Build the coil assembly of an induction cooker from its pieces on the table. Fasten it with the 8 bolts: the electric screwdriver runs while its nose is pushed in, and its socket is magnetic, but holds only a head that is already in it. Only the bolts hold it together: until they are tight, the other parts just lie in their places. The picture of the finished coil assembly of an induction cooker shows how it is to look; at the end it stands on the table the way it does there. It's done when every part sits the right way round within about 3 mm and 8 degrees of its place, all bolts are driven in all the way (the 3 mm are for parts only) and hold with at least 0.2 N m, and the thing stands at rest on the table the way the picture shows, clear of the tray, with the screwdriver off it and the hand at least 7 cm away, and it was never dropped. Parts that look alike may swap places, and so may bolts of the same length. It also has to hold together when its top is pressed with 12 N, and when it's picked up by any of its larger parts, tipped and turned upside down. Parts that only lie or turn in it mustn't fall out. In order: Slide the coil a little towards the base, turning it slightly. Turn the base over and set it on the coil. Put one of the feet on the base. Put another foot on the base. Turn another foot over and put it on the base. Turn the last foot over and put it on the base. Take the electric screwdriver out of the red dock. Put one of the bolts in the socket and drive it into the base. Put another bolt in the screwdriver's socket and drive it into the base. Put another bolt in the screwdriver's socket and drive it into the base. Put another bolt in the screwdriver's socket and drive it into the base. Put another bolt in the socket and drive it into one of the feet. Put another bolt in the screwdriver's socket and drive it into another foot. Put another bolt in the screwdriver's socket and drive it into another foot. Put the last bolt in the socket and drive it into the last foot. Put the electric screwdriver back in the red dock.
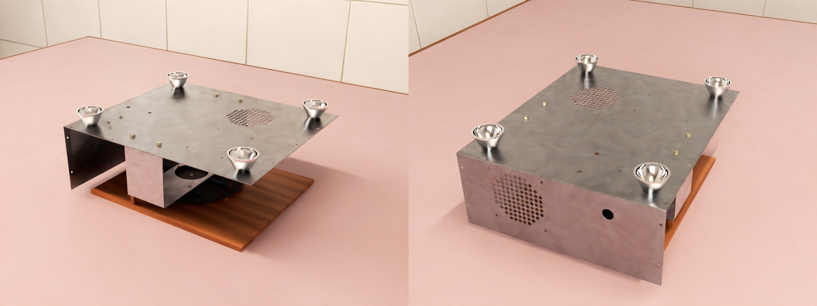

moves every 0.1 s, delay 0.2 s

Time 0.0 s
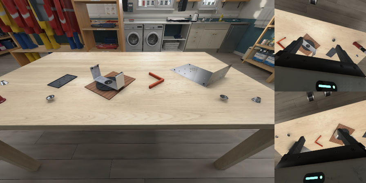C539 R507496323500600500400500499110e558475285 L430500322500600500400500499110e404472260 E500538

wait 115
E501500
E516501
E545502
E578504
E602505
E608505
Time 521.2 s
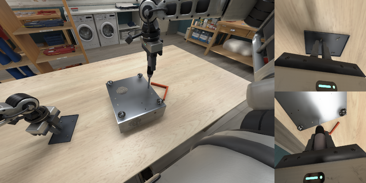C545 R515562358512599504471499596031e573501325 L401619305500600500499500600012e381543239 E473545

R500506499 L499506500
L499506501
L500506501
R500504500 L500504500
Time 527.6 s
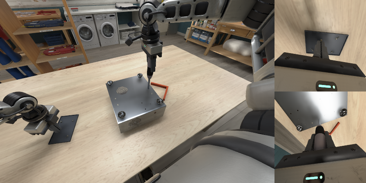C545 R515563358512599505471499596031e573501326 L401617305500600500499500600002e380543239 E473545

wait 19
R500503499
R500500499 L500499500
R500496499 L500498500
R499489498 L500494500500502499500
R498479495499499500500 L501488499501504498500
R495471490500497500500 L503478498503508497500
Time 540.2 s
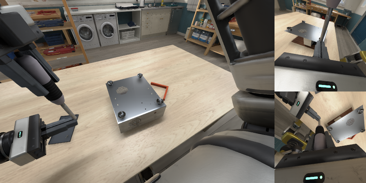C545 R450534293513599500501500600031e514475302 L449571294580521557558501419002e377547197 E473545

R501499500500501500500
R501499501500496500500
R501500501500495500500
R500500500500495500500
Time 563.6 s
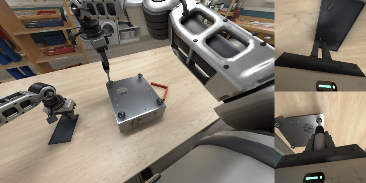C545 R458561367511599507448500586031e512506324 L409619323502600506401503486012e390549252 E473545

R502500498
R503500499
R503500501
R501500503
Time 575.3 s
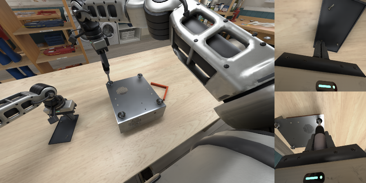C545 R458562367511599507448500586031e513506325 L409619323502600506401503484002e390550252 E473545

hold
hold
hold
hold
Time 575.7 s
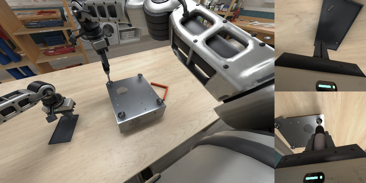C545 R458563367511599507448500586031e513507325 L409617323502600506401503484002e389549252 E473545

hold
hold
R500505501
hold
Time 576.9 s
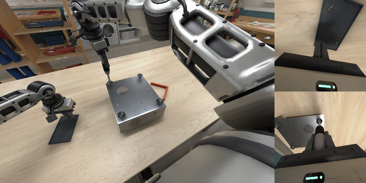C545 R458563367511599507448500585031e513507325 L409617323502600506401503484002e389549252 E473545

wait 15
R500503501
R500500501
R500499501
R500499501
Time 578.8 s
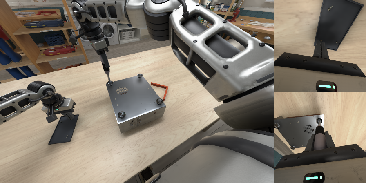C545 R458563367511599507448500586031e513507325 L409617323502600506401503484002e389549252 E473545

R500499501
R500498500501500500500
R500497500
R500496500
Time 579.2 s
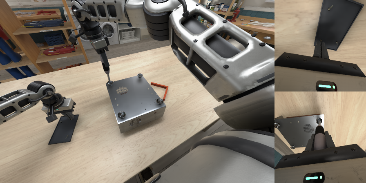C545 R458562367511599506448500586031e513506325 L409617323502600506401503484002e389549251 E473545

R500495501
L500499500
R500497500
hold
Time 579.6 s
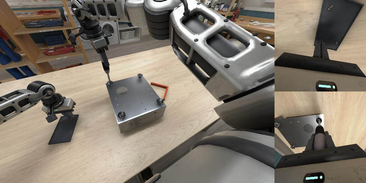C545 R458561367511599507448500586031e513506325 L409617323502600506401503484002e389549251 E473545

hold
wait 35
R500498500
R500495499 L500499499
R501489498500499500500 L501496500500499499500
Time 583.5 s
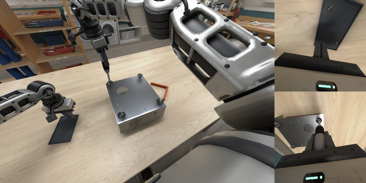C545 R458561367511599507448500586031e513506324 L409617323502600506401503484002e389548251 E473545

R502481496500498500500 L503488501499496496500
R503474492500496500500 L508481502498492491500
R504467486500492500500 L514473504497486485500
R506464481499489500500 L519468507495482480500
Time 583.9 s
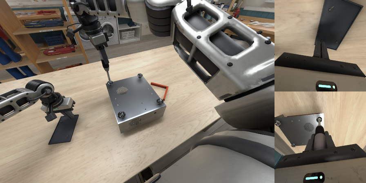C545 R459556366511599507447500585031e514503324 L410615323504600505402505482002e389548251 E473545

R507465478499488501500e518475494 L524466509493479475500
R508469477499487500500 L527467509490477473500
R508472478500486500500 L528470509487477472500
R507475480500485500500 L529472510485478472500
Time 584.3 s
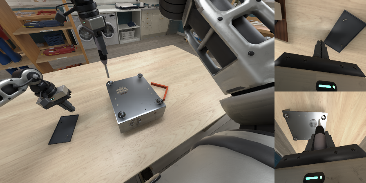C545 R461542359509599508435500576031e520494322 L418601326532595503415530456002e390546253 E473545

R507479481499486500500 L530474511483479473500
R506482481499486500500 L531476511481481473500
R505485482500486500500 L532478510479484473500
R505488483500486500500 L533478510477486473500
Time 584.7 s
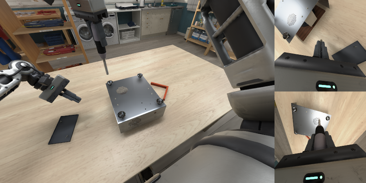C545 R464531349507599510420500560031e528486320 L430588330567574501452544424002e394548258 E473545

R504492485500486500500 L536479511475488473500
R503498487500486500500 L540481510476490474500
R501506490500488500500 L542484507479493478500
R500511494500491499500 L541488505483496483500
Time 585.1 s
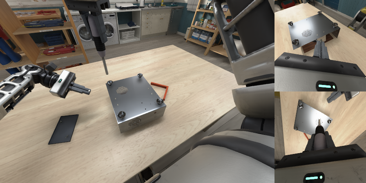C545 R466526342505599512409500541031e533483320 L445579335592540498486526404002e403552265 E473545

R500514497500494499500e503502502 L535493504488498488500
R500514499500497500500 L526497502493499493500
R500511499 L516499501497499497500
R500507500 L508500500
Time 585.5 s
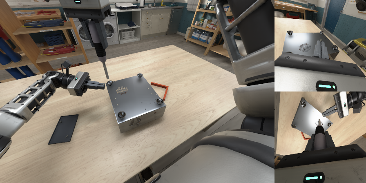C545 R467530339504599512404500528031e535484321 L462573338599513498497502400002e411558267 E473545

hold
hold
L500500500
R500499499500499500500
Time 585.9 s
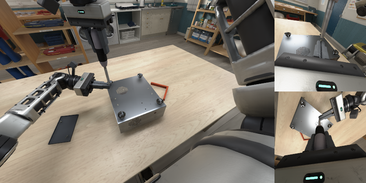C545 R467534339504599513404500527031e536485322 L466573338599511498498499400002e412560267 E473545

hold
hold
hold
hold
R500499500
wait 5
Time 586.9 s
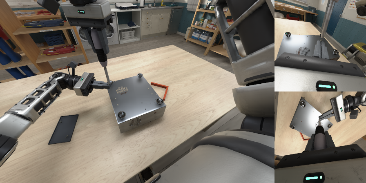C545 R467534339503599513403500526031e536485322 L466573338599511498498499400002e412560267 E473545

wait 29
R499501500
R498503501
R499503501
R500502500
R500502501
hold
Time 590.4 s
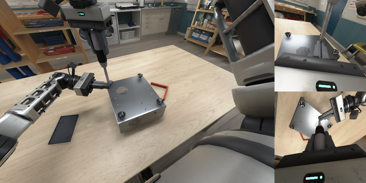C545 R466535339504599512403500526031e535486322 L466573338599511498498499400002e412560267 E473545

R499500501
R499500500
R499500499
R499500498
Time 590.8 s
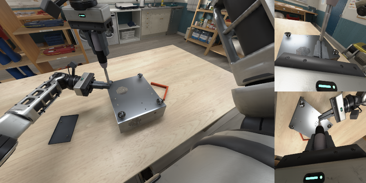C545 R466536340503599512403500526031e535486322 L466573338599511498498499400002e412560267 E473545

R500500498
R501500498
R502500500
hold
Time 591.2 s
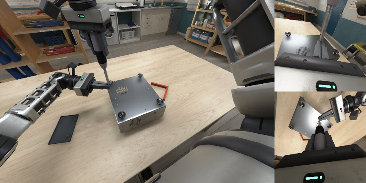C545 R466536339504599513403500526031e535486322 L466573338599511498498499400002e412560267 E473545

R500500501
R500500500500503500500
R500500500500510500500
R500500500500517500500
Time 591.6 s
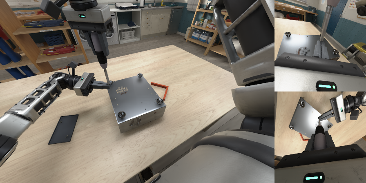C545 R466536339503599512403500526031e535486322 L466573338599511498498499400002e412560267 E473545

R500499500500519500500
R501499500501519500500
R501499499501519500500
R501499500501520500500e496495495
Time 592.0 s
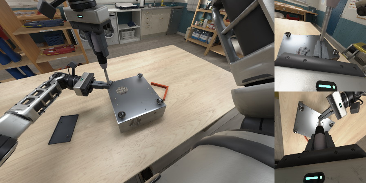C545 R466537339506599511411500546031e534486322 L466573338599511498498499400002e412560267 E473545

R501499500501520500500 L500500499
R500499500501519500500
R501499500501519500500
R501499500501520500500
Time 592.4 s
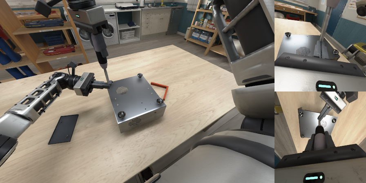C545 R467536339509599509429500570031e532484320 L466573338599511498498499400002e412560267 E473545

R500499499501520500500
R500499499501519500500
R500499500501519500500e497495496
R501499500501519500500
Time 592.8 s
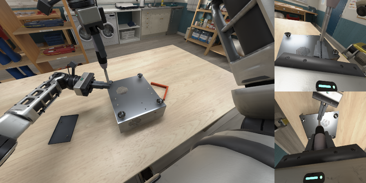C545 R467536339511599506453501588031e531484319 L466573338599511498498499400001e412560267 E473545

R501498499501519500500
R500499500501516500500
R500499500501507500500
R500499500501499500500
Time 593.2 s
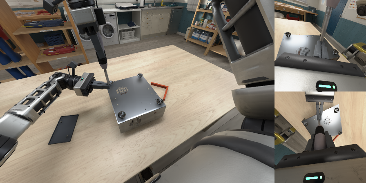C545 R467537338512599502480500598031e530483318 L466573338599511498498499400001e412560267 E473545

R500499500501496500500
R500500501501495500500
R500501501501495500500
R500501501501496500500
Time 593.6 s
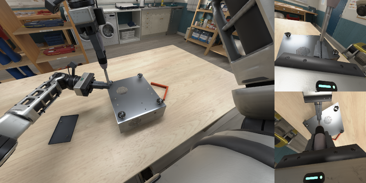C545 R467537338513599502484500599031e530483318 L466573338599511498498499400001e412560267 E473545

hold
hold
hold
hold
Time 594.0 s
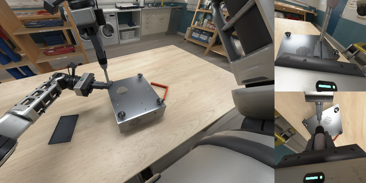C545 R467537338512599502478500598031e530483319 L466573338599511498498499400001e412560267 E473545

hold
hold
hold
hold
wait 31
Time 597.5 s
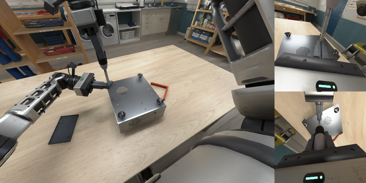C545 R467537338512599502478500598031e530483319 L466573338599511498498499400001e412560267 E473545

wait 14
L500500500500500500514
L500500500500500500511
hold
hold
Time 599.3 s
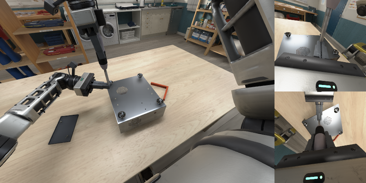C545 R467537338512599503478500598031e530483319 L466573338599511498498499400006e412560267 E473545

R500498499 L498500500
R500496499 L495500500
R502492500 L488500498498500502500
R505486502 L479500495495500505500
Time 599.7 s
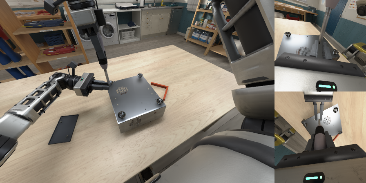C545 R467537339512599503478499598031e530483318 L466573338599511498498499400015e412560267 E473545

R510482505 L470501491490500510500
R515481508500501500500 L463504486485500516500
R520484513 L461507481481499521500e471477488
R523490519500501500500e516498501 L463510477478497525504
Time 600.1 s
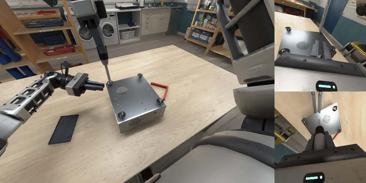C545 R469532340512599503478499598031e532481318 L458574336598518497499491400012e408557266 E473545

R525495523500502500500 L465513475477494527500
R525499525500502500500 L469516475477493528500
R524504527500502500500 L471518474479491529497
R524508530 L471517474481489530500
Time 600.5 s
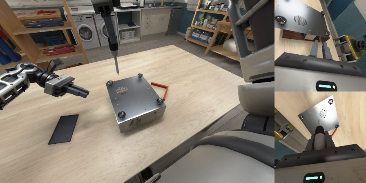C545 R479527347512599503481499598031e539481318 L441578326586550491512462408016e395547259 E473545

R524511530500501500500 L472518474482487530500
R523513530500502500500 L474519475484485530500
R522516532 L475522475486483530500
R520519533500501499500e502512508 L475524475489482530500
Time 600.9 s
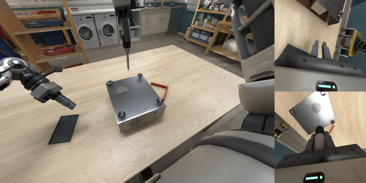C545 R490531360512599502483500598031e544485322 L429586315559579483547450427013e388539253 E473545

R518523533501502500500 L477528475491483530500
R516527532501502500500 L478532476494483529500
R513530529 L481535480496484525500
R509531524 L485535486497488520500
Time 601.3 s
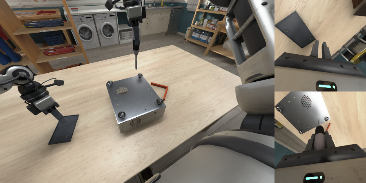C545 R498540374513599502485500599031e546491326 L418597304524595478582469452013e384534248 E473545

R506529516 L490533491498492513500
R503524508500501500500 L495527495500496507500
R500516503 L498520498500498503500
R499509500 L500513499
